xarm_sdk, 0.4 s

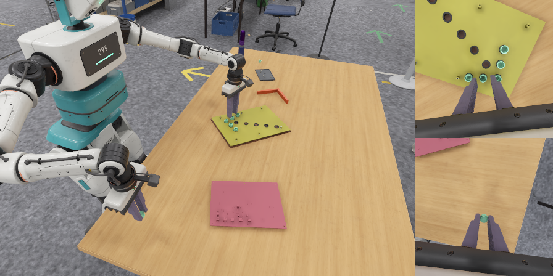R 473 -375 95, 0 13 -99, 0 -99 -13, 19. L 568 292 49, -1 0 -100, -34 -94 0, 33. Base. Camera 824 -743 783, -27 72 -64, 94 35 0
right.set_servo_cartesian([473.5, -375.0, 95.3, -172.4, -0.3, 0.1])
right.set_gripper_position(125)
left.set_servo_cartesian([567.8, 292.2, 49.1, 179.8, 0.3, -19.8])
left.set_gripper_position(219)
base.move(0.0, 0.0, 0.0)

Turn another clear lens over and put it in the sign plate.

right.set_servo_cartesian([465.3, -307.8, 141.8, -157.5, -0.4, 0.1])
right.set_gripper_position(92)
left.set_servo_cartesian([548.7, 255.6, 118.8, 168.1, -1.7, -17.7])
left.set_gripper_position(216)
